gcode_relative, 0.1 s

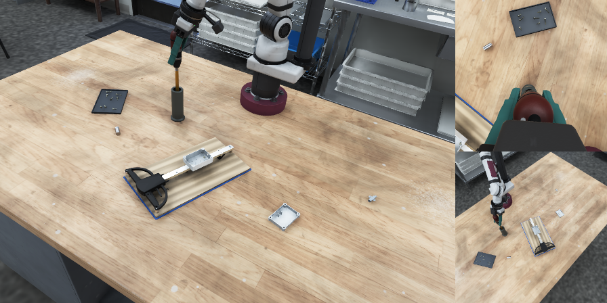R 263 -202 979, 7 -34 -94, -98 -21 0, 32. Camera 1030 378 1448, -68 -33 -66, -50 86 8

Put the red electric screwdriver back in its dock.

G91 G1 X-0.1 Y0.2 Z-11.0 A0.0 B0.0 C0.0 S0.6
